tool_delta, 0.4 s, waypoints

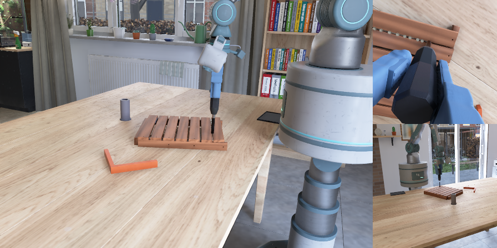R 101 224 992, -2 100 0, -8 0 -100, 29. Base. Camera 405, 1 32 95, 100 -3 0

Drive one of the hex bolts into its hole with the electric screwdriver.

R501500496500500497471 B500500500
